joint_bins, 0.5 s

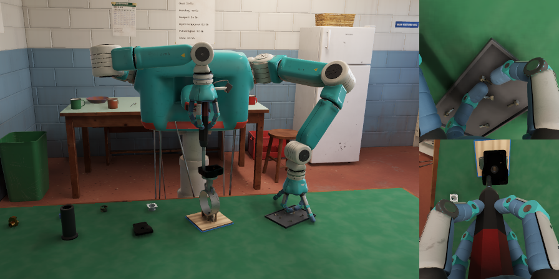R joints 96 24 -68 90 97 -94 108, 405 13 324, -1 2 -100, 93 -38 -2, 21, tips 0 -16 123, 17 0 123, 0 18 123, -17 0 122. L joints 79 58 -125 106 -108 36 -173, 364 329 2, 0 0 -100, -44 90 0, 9, tips 0 11 111, 96 0 109, 0 -11 111, -92 0 112. Torso joints 491. Base. Camera 1522 -62 587, -96 8 -27, 8 100 1

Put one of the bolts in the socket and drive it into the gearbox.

124 127 125 131 124 131 130 13 128 128 128 129 128 130 128 129 128 128 128 128 128 128 128 128 128 128 128 24 128 129 128 128 128 128 128 128 128 128 128 128 128 128 128 128
